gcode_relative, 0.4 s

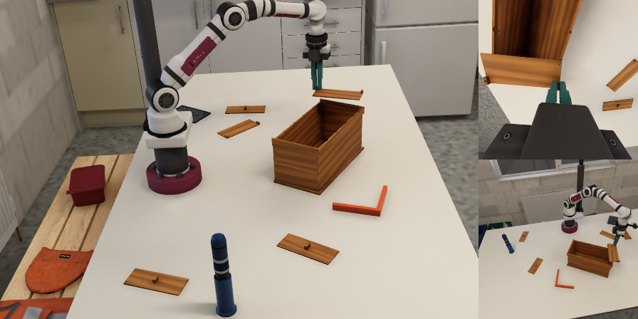R 458 225 201, 0 0 -100, -95 31 0, 5. Camera 363 -1603 975, -8 87 -49, 100 5 -8

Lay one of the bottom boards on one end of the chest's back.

G91 G1 X1.0 Y-8.1 Z-20.5 A0.1 B0.1 C-10.5 S0.1
